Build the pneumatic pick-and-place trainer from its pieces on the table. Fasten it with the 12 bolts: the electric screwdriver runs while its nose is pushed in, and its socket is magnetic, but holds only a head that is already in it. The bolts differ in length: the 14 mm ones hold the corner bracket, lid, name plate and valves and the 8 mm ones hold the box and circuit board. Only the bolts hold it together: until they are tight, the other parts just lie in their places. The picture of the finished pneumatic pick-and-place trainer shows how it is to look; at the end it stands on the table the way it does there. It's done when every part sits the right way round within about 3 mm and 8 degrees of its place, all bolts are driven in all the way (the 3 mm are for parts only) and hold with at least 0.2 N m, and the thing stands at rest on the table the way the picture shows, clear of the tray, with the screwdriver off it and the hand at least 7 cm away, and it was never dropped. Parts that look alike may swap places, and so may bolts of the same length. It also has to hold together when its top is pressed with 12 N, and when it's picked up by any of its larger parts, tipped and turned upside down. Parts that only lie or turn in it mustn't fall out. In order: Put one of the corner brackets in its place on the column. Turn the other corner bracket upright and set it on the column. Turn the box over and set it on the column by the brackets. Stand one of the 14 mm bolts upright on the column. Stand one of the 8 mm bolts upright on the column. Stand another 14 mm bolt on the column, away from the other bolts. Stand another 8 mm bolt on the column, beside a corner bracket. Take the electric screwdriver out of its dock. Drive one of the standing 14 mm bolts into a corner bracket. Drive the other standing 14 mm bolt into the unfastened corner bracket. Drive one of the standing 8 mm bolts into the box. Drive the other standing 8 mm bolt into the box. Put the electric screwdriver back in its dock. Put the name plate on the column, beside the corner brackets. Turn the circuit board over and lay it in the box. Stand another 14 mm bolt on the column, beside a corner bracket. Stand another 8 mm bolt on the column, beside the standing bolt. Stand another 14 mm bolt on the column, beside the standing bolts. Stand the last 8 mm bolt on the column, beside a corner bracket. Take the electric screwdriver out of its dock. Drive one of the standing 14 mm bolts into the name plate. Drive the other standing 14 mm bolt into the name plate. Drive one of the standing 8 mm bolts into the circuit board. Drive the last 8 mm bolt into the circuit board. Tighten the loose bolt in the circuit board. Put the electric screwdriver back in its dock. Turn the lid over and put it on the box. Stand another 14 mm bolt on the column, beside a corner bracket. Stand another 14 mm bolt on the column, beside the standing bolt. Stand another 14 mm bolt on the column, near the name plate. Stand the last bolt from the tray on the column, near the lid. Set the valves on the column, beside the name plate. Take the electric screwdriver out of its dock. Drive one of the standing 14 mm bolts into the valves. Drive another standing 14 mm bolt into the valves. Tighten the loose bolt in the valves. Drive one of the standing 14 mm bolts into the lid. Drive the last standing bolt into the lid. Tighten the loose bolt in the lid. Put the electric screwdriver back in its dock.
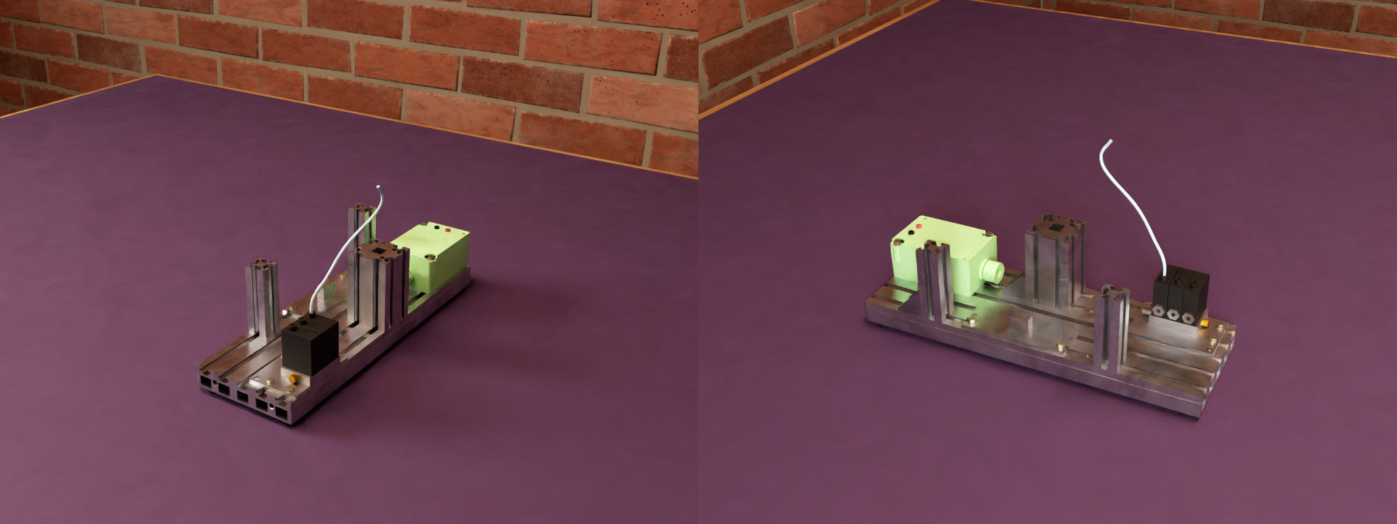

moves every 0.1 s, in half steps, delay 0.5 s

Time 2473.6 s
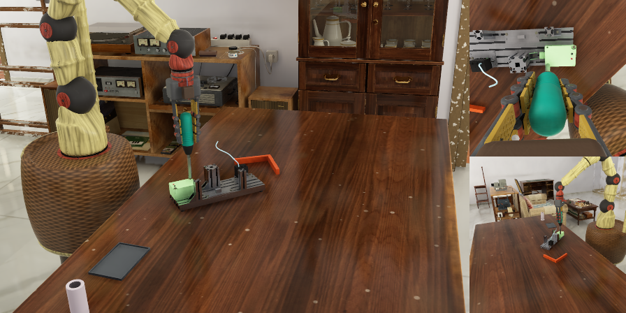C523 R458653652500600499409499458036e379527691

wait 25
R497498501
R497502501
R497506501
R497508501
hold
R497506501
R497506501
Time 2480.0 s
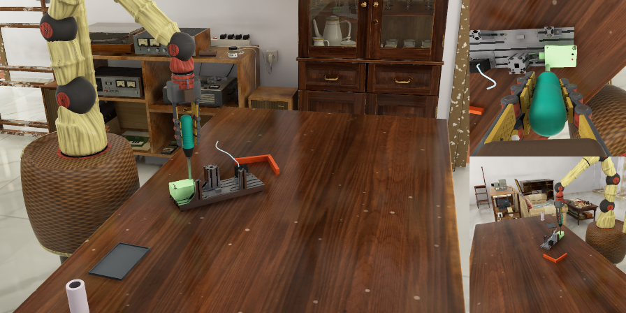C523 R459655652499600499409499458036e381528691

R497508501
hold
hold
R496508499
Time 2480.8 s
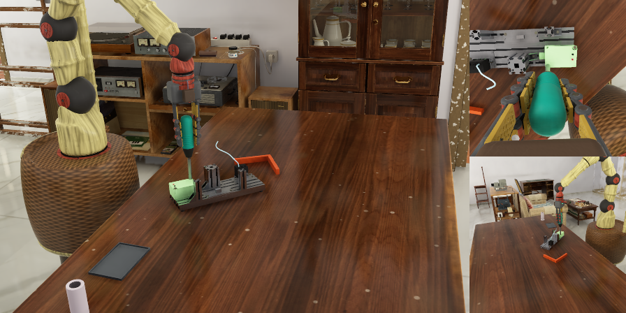C523 R459655652499600499409499458036e381528691

R497508501
hold
hold
hold
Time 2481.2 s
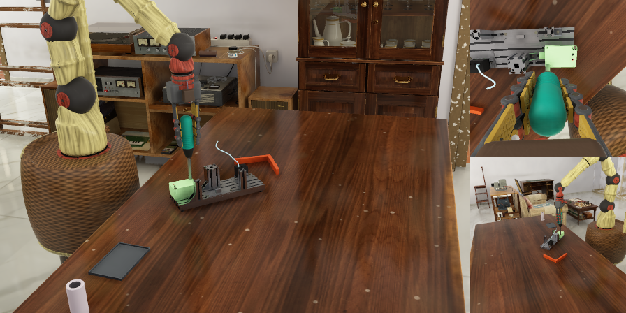C523 R459655652500600499409499458036e381528691

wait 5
R496494499
R496472499
R485458483
R468456457
R457468435501502498500
R453488426
R462504439
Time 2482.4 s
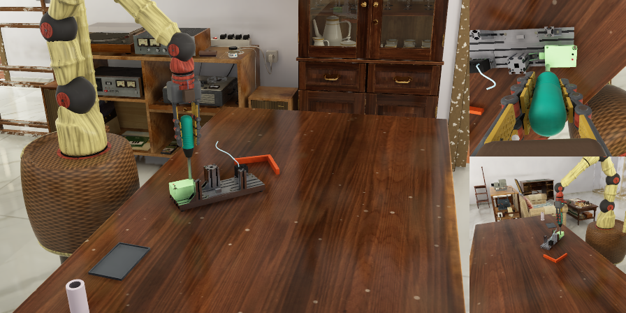C523 R459654652499600499409499458036e379527691

R474516459
R486514481
hold
hold
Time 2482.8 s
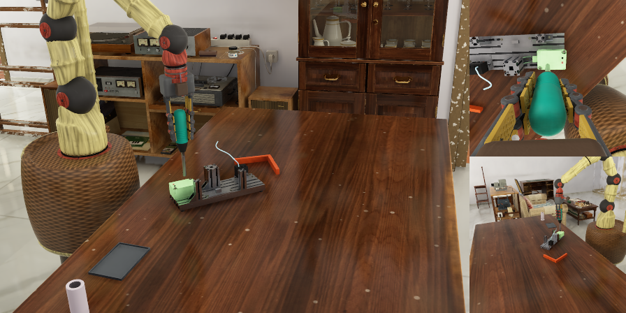C523 R452648642501600500409501459036e375526691

hold
hold
hold
hold
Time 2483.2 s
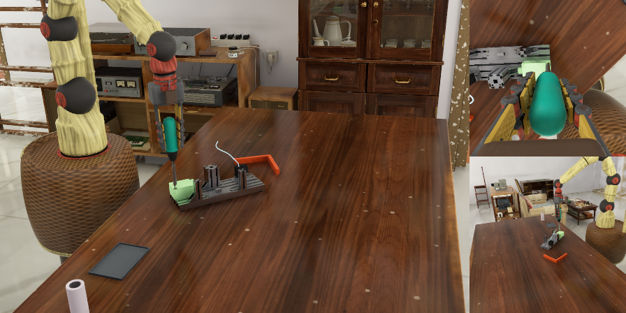C523 R448651635500600500409500459036e376527689

hold
hold
hold
hold
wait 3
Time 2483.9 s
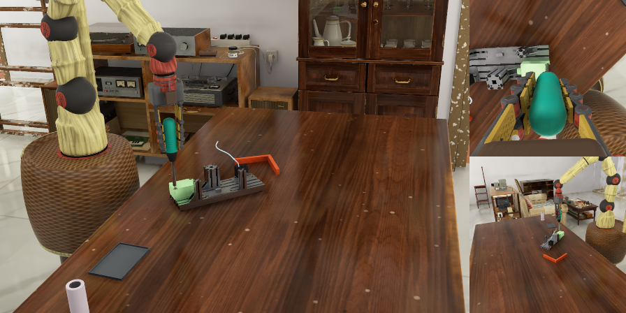C523 R448651635500600500409500459036e376527689

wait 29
R497500501
R497506501
R497510501
R497510501
R497508501
R497510501
hold
R496506502
R496506502
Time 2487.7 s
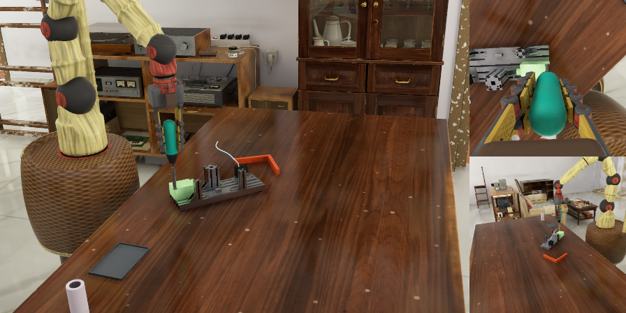C523 R448653635500600500409500459036e377527688

hold
R497506501
R497508501
hold
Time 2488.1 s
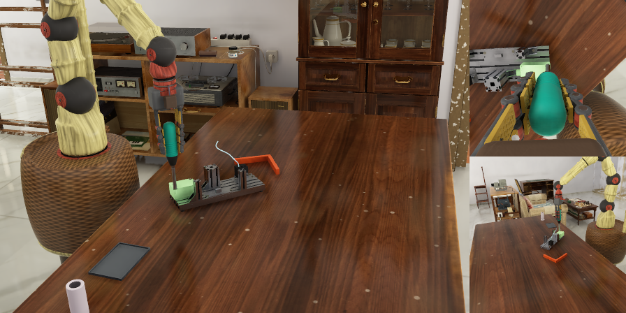C523 R448654635501600500409500459036e378527688

hold
R496508502
hold
hold
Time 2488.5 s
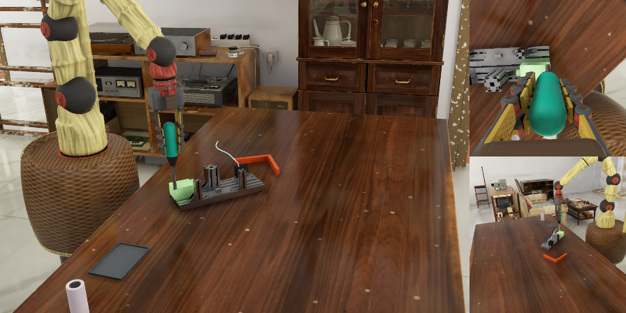C523 R448655635501600500409500459036e378528688

hold
R496508499
hold
hold
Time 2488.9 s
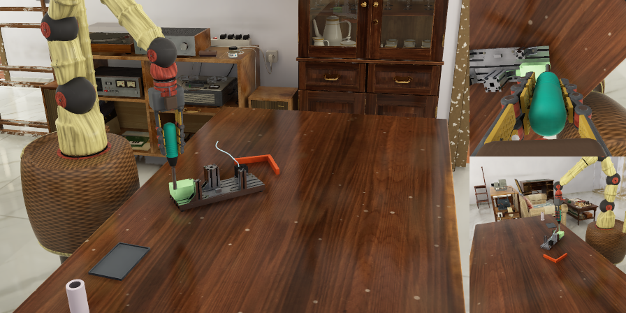C523 R448655635500600500409500459036e378528688

R496508502
hold
R496508502
hold
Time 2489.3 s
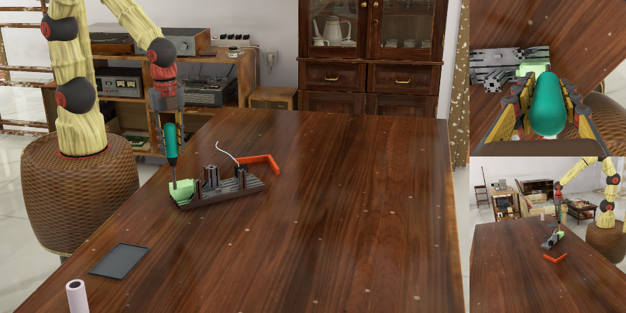C523 R448655635501600500409500459036e378528687

hold
hold
R494508501
hold
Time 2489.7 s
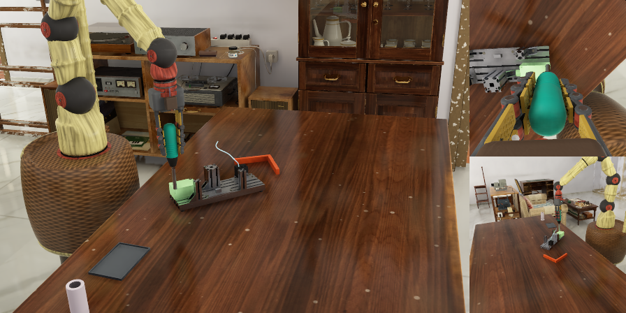C523 R448655635500600500409500459036e378528687

hold
hold
hold
hold
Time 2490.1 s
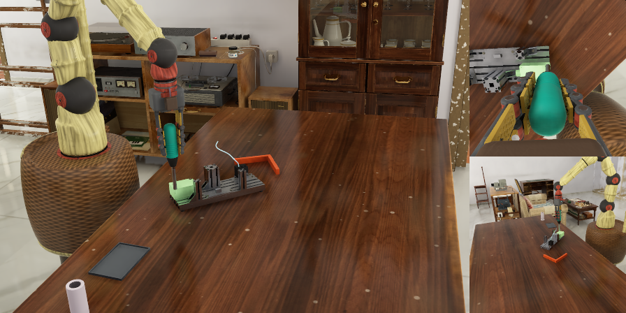C523 R448655635500600500409500459036e378528687

hold
hold
hold
hold
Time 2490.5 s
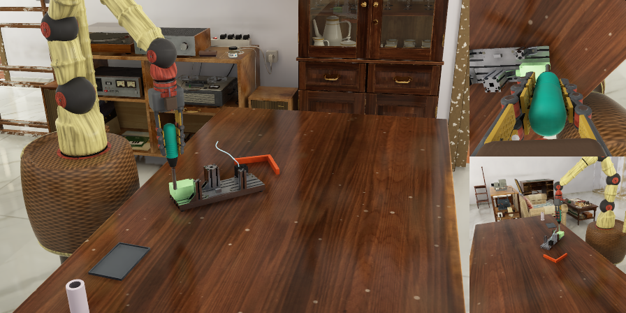C523 R448655635501600500409500459036e378528687

hold
hold
hold
hold
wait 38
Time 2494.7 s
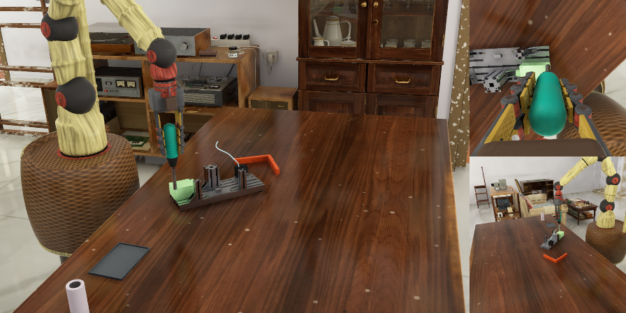C523 R448655635501600500409500459036e378528687

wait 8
R494494501
R494472501
R489454483500502500500
R480446453500506500500
R473448425500510500500
R470458408499514502500
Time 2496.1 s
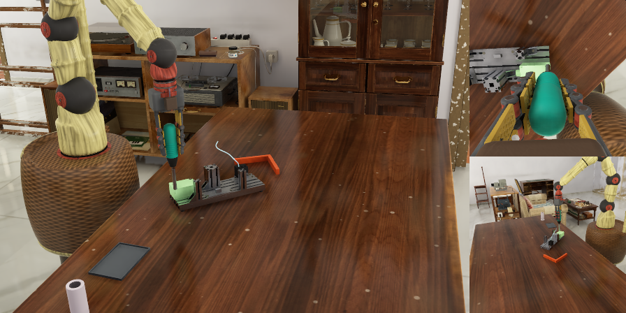C523 R448654635501600500409500459036e378528688

R470466401499516502500
R471472399499518502500
R469474398497518501500
R468474400497518501500
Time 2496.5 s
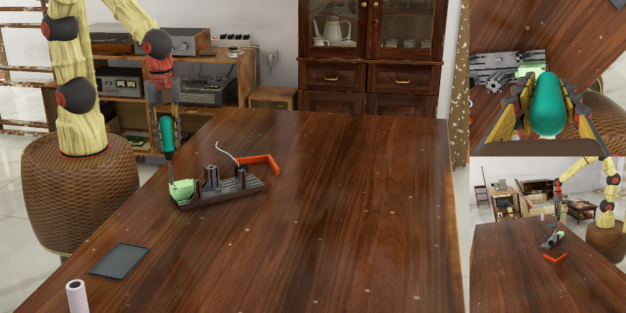C523 R444645624501600500407501464036e375527688

R470472401497518501500
R471474399497518501500
R469478398497518501500
R466482396497518501500
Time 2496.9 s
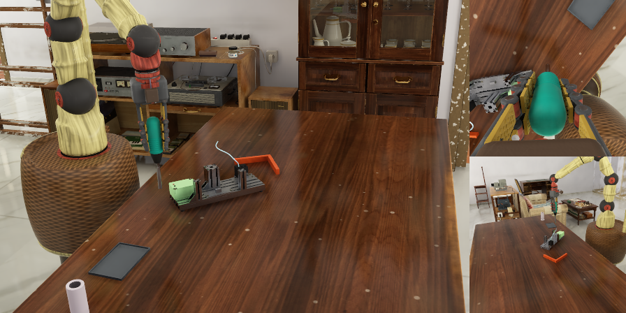C523 R438640603500600501403501476036e378528679

R465482398497518501500
R467480401497518501500
R469480405497518501500
R470482408498518499500
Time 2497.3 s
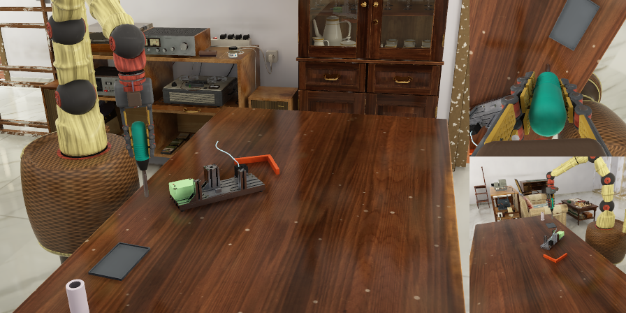C523 R432636582500600500401501488036e381530668

R470486408500518500500
R469484405497520501500
R467486401497520501500
R465488400497518501500
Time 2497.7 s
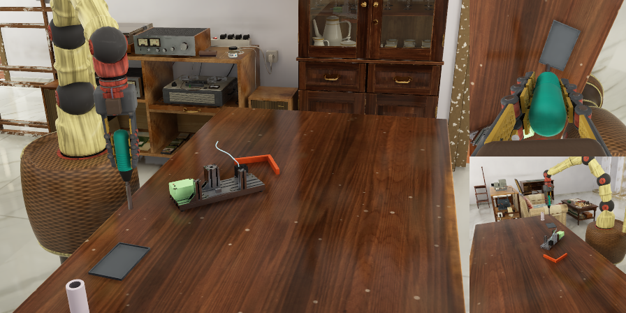C523 R426633561500600500400500501036e383535654

R464492399497518501500
R466496399497518501500
R467498401498516499500
R465502400498514499500
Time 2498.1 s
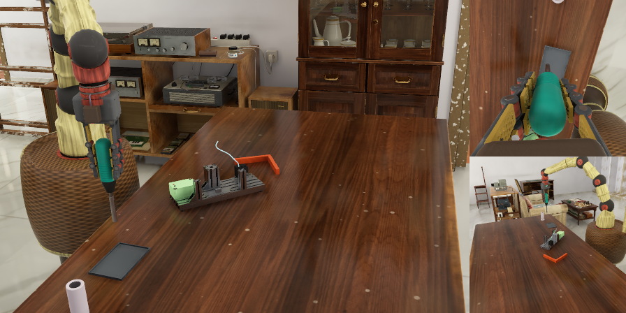C523 R420632540500600500401500515036e383543640

R465506405497512501500
R466512413
R478518440
R489522476
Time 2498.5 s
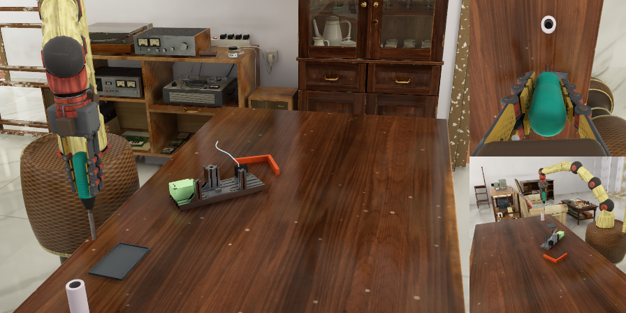C523 R414632521500600501403500525036e383557622

R498514503
hold
hold
R498498503
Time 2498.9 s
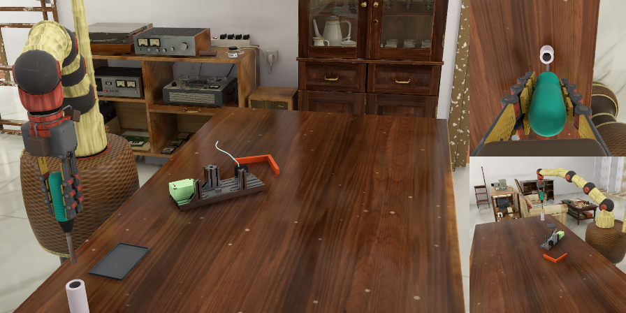C523 R407635502500600500405500530036e383577605

hold
hold
hold
hold
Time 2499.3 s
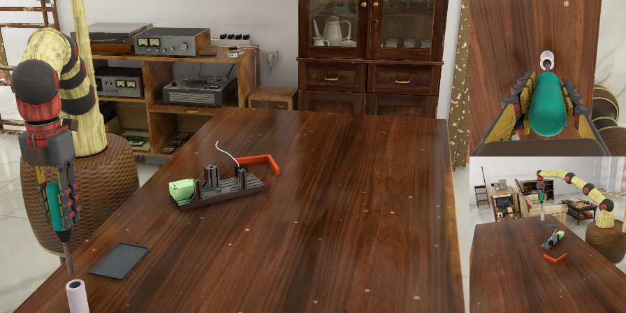C523 R407637503500600499405500530036e383576606

hold
hold
hold
hold
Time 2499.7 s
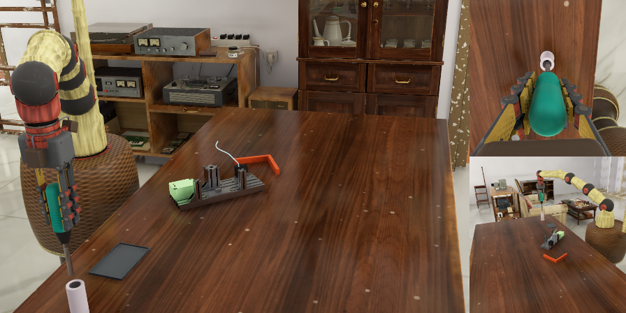C523 R407638502500600500405500530036e383577605

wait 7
R499510504
R502528508
R502552508
R500560507
R497570508
R498570506
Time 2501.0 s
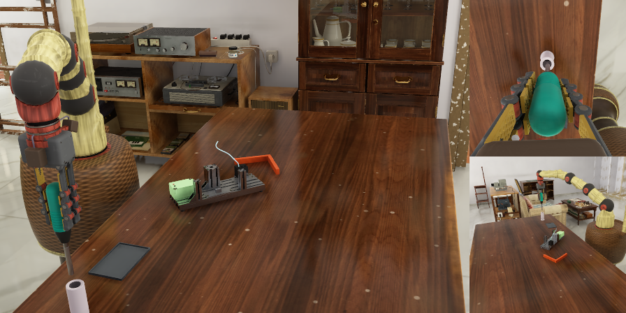C523 R407638502500600500405500530036e383577605

R499562504
R499550502
R499532502
R498520503
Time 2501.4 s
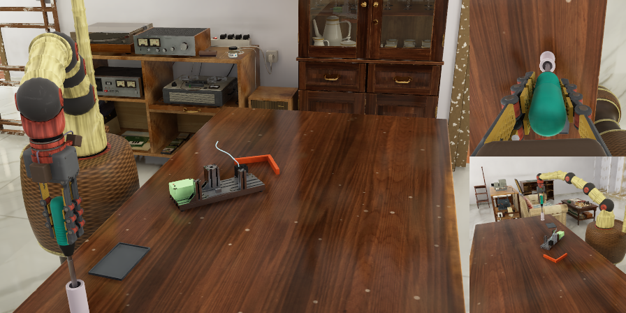C523 R408652503500600500405500530036e383577606

R497506505
hold
R498492503
hold
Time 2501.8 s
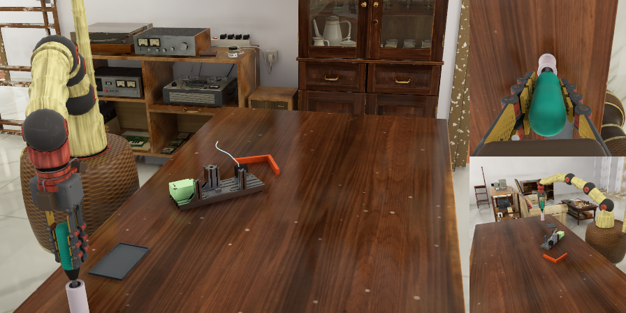C523 R408663503500600500405500530036e383579605

hold
hold
hold
hold
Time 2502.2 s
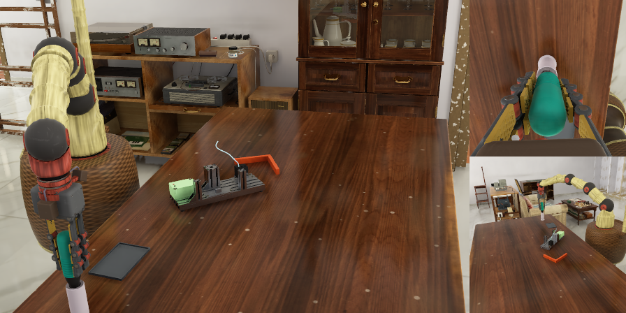C523 R408666503500600500405500530036e383579605

R499496504
R499500504
R499500504
R498500503e501524491
R498498503
R498500503
R498492503
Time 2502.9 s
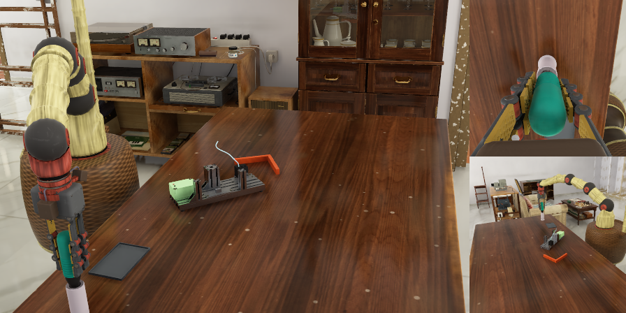C523 R408666503500600500405500530036e383580605

hold
hold
hold
hold
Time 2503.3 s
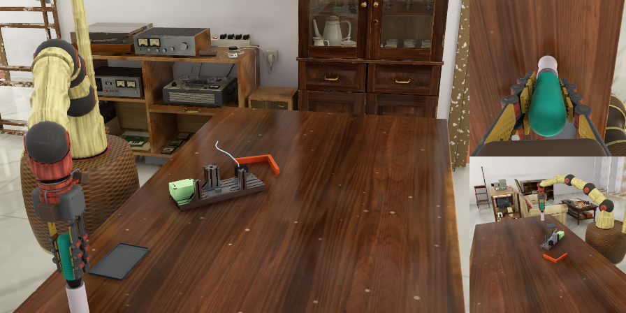C523 R408667503500600499405500530036e383581605

hold
hold
hold
R498496506500500500518
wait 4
R498496503
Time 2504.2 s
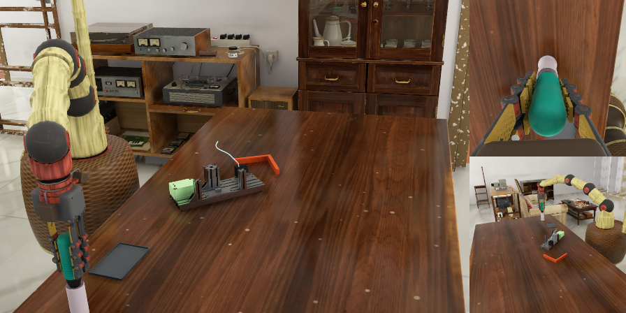C523 R408667503500600499405500530036e383581605

hold
hold
hold
hold
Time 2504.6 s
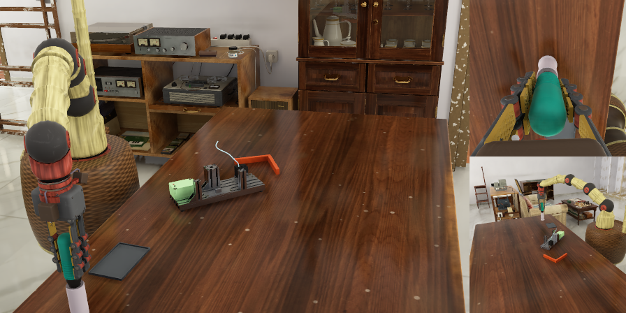C523 R408667503500600499405500530041e383580605

hold
hold
hold
hold
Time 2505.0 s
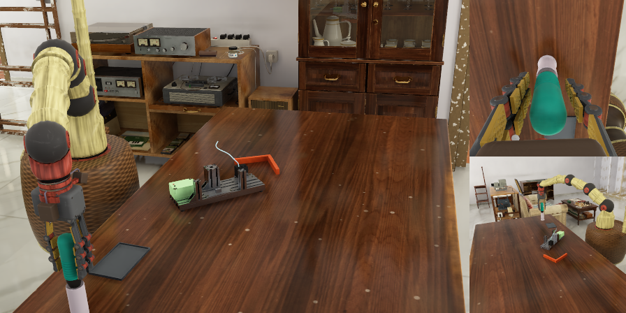C523 R408667503500600500405500530054e383581605

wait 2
R499488504
R498470506
R500446507
R500426507
R503418507
R501418503
R497428501
R496448502
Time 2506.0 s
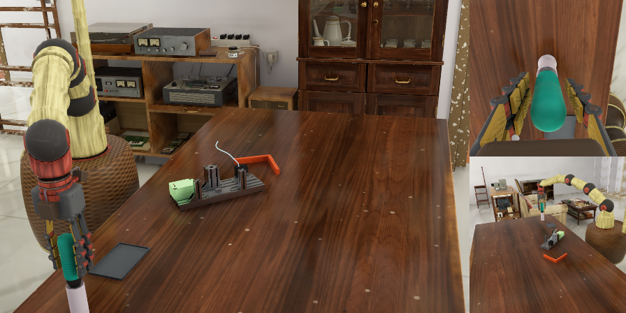C523 R408664503500600500405500530054e383579606

R496468502
R498482503
hold
hold
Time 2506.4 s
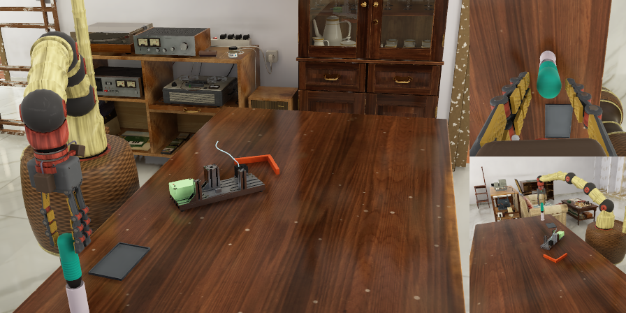C523 R408646503500600499405500530054e383576607

hold
hold
hold
hold
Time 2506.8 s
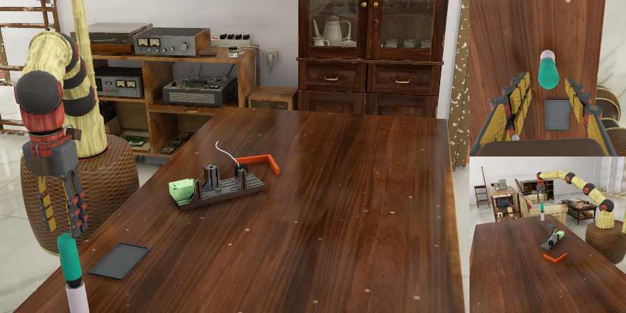C523 R408642503500600500405500530054e383576607

hold
hold
hold
hold
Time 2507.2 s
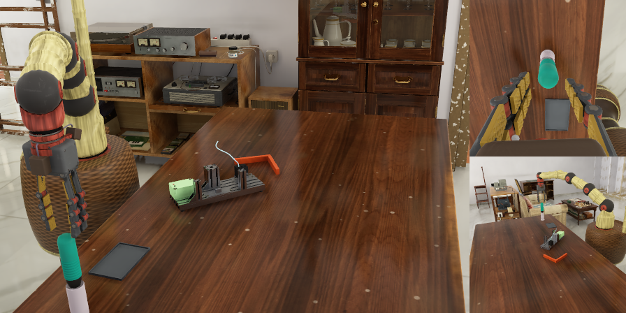C523 R408642503500600500405500530054e383577607

hold
hold
hold
hold
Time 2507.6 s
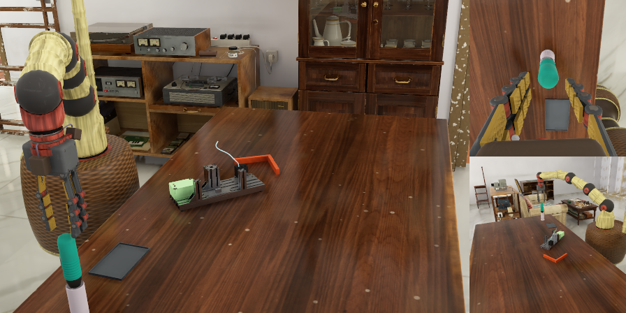C523 R408642503500600500405500530054e383577607

done
